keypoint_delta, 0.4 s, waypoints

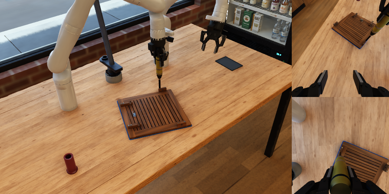R 38 801 1356, 2 100 -1, 61 -2 -79, 33. L 313 780 1436, -27 86 -44, -84 0 54, 60. Camera 1770, -2 61 80, 100 4 0

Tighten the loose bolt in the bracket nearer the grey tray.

R500507500506500492494501508
